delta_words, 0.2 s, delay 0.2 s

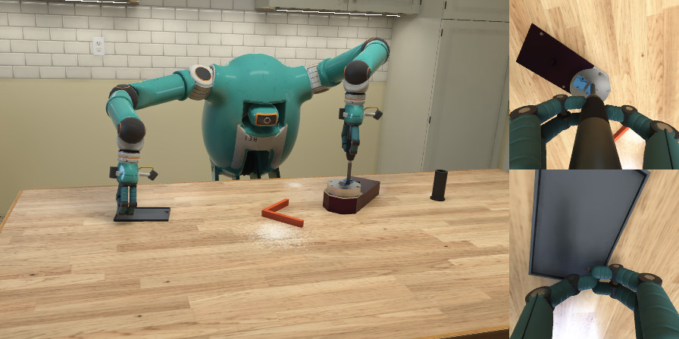R -342 514 1278, -9 98 -18, 47 -12 -87, 0, tips 0 -5 128, 12 5 130, -12 4 130. L 297 353 1427, 1 100 -2, 0 -2 -100, 19, tips 0 20 128, 12 -18 129, -12 -15 129. Base. Camera 527, 1 28 96, 100 -4 0

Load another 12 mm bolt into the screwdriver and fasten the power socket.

R up 5 near 1 tipaway 0t500502499i500499499m500499499 L right 1 down 4 tipaway 0 close 15t500486492i500512497m500508497
